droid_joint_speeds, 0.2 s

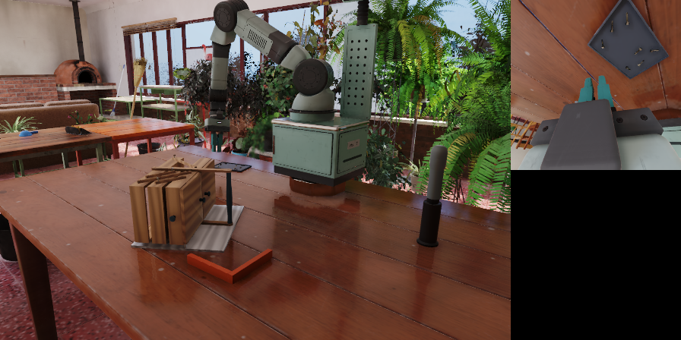R joints 69 50 -20 112 49 39 -14, 84 -436 849, 21 15 -97, -90 42 -13, 12. Camera 1039 683 1165, -70 -66 -27, -69 73 -1

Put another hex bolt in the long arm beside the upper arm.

[0.10, 0.14, -0.04, 0.05, -0.02, -0.66, -0.40, 0.87]
